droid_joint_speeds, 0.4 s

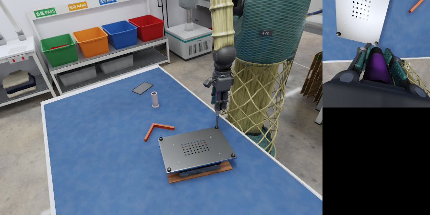R joints 140 3 11 126 -35 -17 -79, 586 -150 245, 1 -1 -100, -87 -50 -1, 35. Torso joints 762. Base. Camera 1362 -61 831, -71 -35 -61, -37 92 -9

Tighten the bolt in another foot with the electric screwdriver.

[-0.01, 0.00, 0.00, 0.00, 0.00, 0.00, 0.00, 0.78, 0.000, 0.000, 0.000, 0.000]
